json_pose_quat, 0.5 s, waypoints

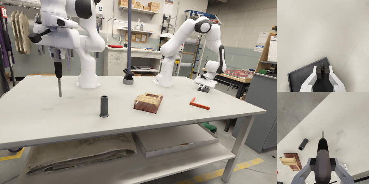R 577 -508 308, 0 0 -100, -61 -79 0, 27. L 248 643 24, 19 -69 -70, -96 -27 0, 6. Camera 1292 -425 406, -87 36 -33, 35 93 10
{"right": {"position": [0.577, -0.508, 0.308], "rotation": [0.002, -0.947, 0.321, 0.002], "gripper": 0.027}, "left": {"position": [0.248, 0.643, 0.024], "rotation": [0.234, 0.735, -0.557, 0.308], "gripper": 0.006}}

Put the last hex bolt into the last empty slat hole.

{"right": {"position": [0.577, -0.508, 0.309], "gripper": 0.000}, "left": {"position": [0.297, 0.595, 0.113], "rotation": [0.244, 0.714, -0.585, 0.298], "gripper": 0.004}}
